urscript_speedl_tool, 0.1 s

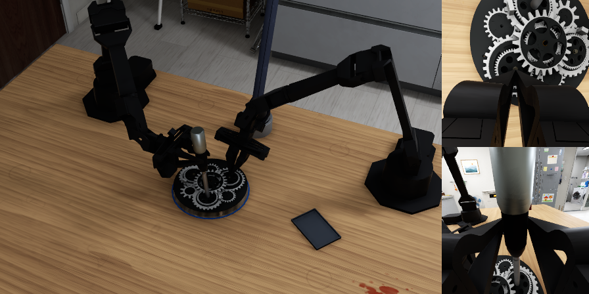R -61 1057 1100, 86 -3 -51, -51 -1 -86, 29. L 14 1187 1179, -30 92 -27, -88 -15 45, 0. Camera 1231, -1 68 73, 100 1 0

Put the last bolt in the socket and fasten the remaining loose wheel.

speedl(in_tool([0.000, 0.003, -0.006, 0.02, 0.06, 0.08]), a=5) # right
rq_move(185) # right
speedl(in_tool([0.000, 0.000, 0.000, 0.00, 0.00, 0.00]), a=5) # left
rq_move(255) # left
